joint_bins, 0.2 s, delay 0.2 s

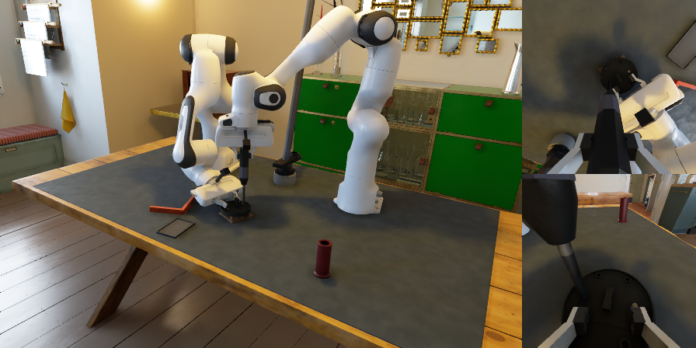R joints 38 29 -5 144 132 67 7, 396 -1 47, 16 93 -34, 99 -17 0, 44. L joints 55 -8 -9 145 -1 44 87, 370 37 229, -1 -1 -100, 64 -76 0, 32. Camera 1394 772 633, -79 -51 -35, -55 83 3

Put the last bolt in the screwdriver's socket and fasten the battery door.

128 128 128 128 128 128 128 140 128 128 128 128 128 128 128 0
